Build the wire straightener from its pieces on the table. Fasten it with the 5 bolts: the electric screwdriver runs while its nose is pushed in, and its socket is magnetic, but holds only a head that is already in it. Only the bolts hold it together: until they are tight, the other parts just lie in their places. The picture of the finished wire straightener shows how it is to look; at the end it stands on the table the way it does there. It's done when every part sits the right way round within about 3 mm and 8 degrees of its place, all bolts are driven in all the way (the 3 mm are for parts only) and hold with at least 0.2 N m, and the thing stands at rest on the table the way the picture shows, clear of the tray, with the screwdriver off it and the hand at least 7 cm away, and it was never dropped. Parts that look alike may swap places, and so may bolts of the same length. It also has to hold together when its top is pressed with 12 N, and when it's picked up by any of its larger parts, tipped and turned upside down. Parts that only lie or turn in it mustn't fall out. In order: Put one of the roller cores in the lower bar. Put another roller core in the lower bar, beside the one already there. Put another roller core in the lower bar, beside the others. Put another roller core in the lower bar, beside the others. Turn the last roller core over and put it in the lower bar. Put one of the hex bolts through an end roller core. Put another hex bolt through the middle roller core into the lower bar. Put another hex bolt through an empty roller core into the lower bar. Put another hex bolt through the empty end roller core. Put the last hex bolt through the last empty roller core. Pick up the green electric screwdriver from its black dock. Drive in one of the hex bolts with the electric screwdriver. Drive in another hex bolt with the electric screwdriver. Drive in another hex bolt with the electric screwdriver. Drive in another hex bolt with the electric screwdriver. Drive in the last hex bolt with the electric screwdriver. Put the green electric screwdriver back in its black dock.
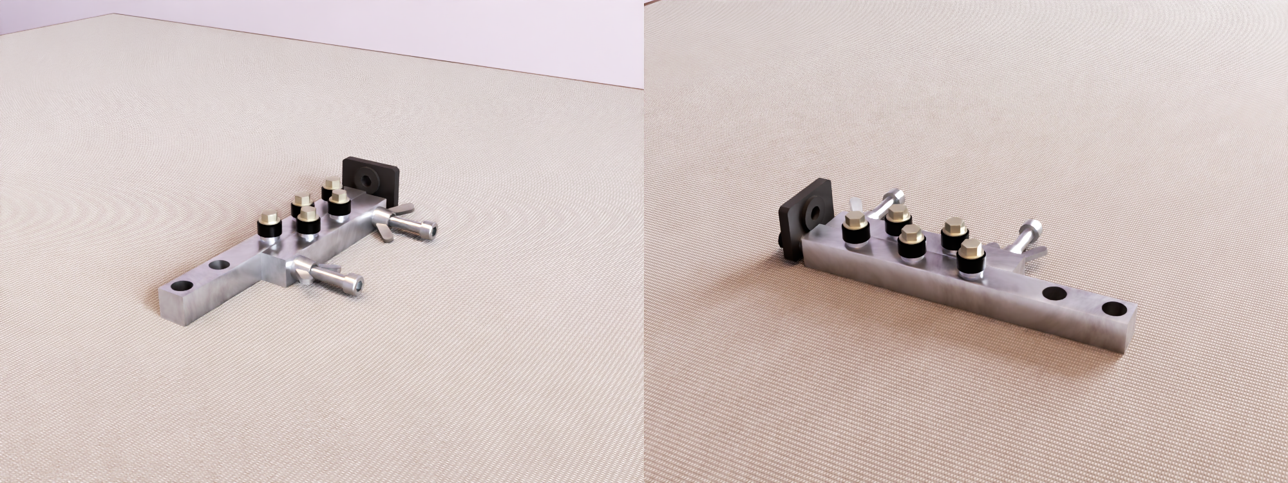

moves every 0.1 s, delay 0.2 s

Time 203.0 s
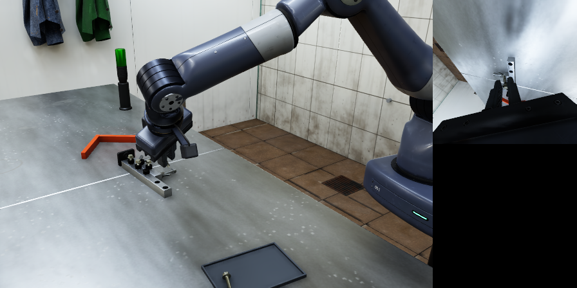C522 R470586446492583555434537435013e549501435

R478509533496521516500
R481512528497518513500
R486514520498513509500
R493513511499507505500
R498510504500503503500
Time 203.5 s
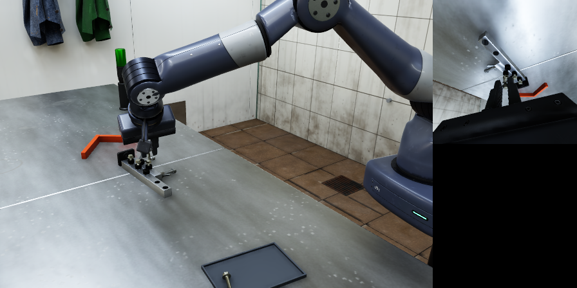C522 R458591463490584553405508468013e542508444

R501505501
hold
R501499500
hold
hold
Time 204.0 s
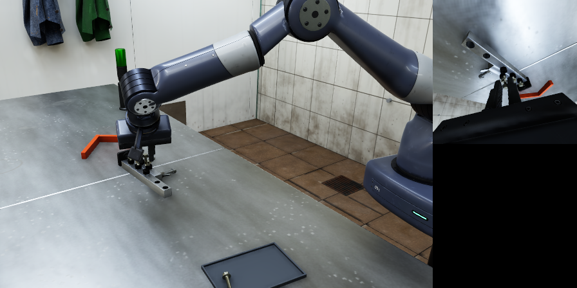C522 R456596466489584553403503475013e540511445

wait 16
R501500500
R501502499
R501504497
R500504497
R500503499
R501502501
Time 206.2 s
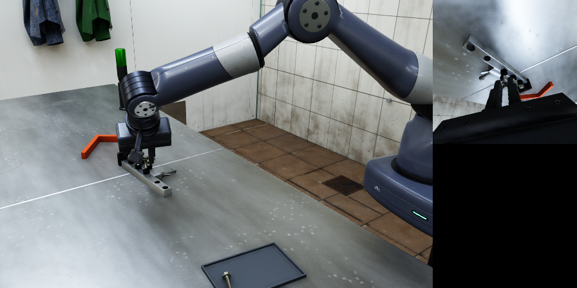C522 R456597465489584553403503475013e539512444

R501501501
R501501501
R500501502
R500501502
hold
